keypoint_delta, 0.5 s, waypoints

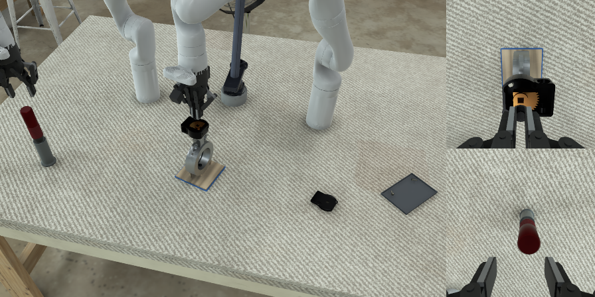R -568 693 936, 4 100 -1, -100 4 -4, 50. L -74 731 892, 1 100 -2, -86 2 50, 8. Camera 989, 0 70 71, 100 0 0

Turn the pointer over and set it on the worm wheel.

R497513500490504502490498503 L500504499507500498493500506
